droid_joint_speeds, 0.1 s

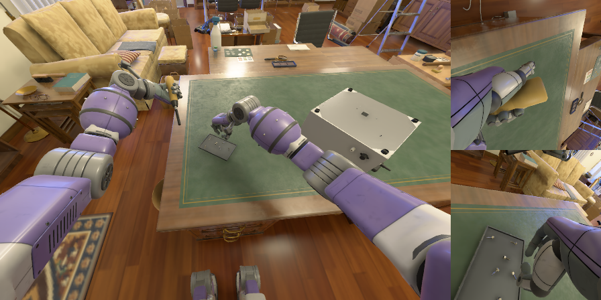R joints 70 17 -48 74 44 -59 -5, 602 -28 43, 0 0 -100, 76 65 -1, 5, tips 17 33 106, 18 61 108, 6 43 74, -10 40 66. L joints 79 16 -20 49 71 -59 102, 747 109 206, 46 -88 6, -31 -9 95, 0, tips 66 -95 79, 21 -34 83, 5 -29 68, -12 -32 64. Torso joints 432. Base. Head -5 54. Camera 159 -7 544, 59 -5 -81, -9 -100 0

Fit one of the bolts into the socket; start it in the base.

[-0.01, -0.13, -0.03, -0.36, 0.18, 0.20, -0.40, 0.95, 0.000, 0.000, 0.000, 0.000, 0.000, 0.000, 0.000, 0.000, 0.000, 0.000, 0.000, 0.000, 0.00, 0.00, 0.00, 0.01, 0.00, 0.00, 0.00, 1.00, 0.000, 0.000, 0.000, 0.000, 0.000, 0.000, 0.000, 0.000, 0.000, 0.000, 0.000, 0.000, 0.000, 0.000, 0.000, 0.00, 0.00, 0.00]
